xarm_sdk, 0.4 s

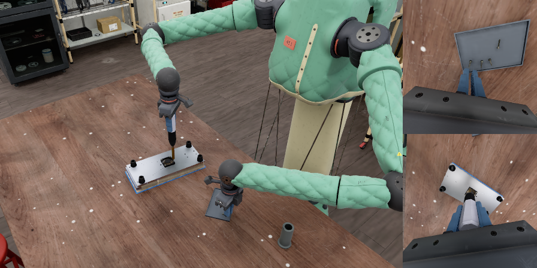R 692 -139 244, 0 0 -100, 81 59 0, 29. L 675 198 35, -1 0 -100, -97 -23 1, 7. Base. Camera 1261 790 1061, -48 -62 -62, -79 61 0
right.set_servo_cartesian([691.9, -139.1, 244.2, -179.8, 0.0, 126.1])
right.set_gripper_position(226)
left.set_servo_cartesian([675.1, 197.5, 35.3, 179.6, 0.0, -76.7])
left.set_gripper_position(55)
base.move(0.0, 0.0, 0.0)

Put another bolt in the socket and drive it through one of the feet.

right.set_servo_cartesian([691.7, -139.1, 241.5, -179.8, 0.0, 126.1])
right.set_gripper_position(146)
left.set_servo_cartesian([675.2, 197.5, 35.2, 179.6, 0.0, -76.7])
left.set_gripper_position(132)
base.move(0.0, -0.1, 0.0)
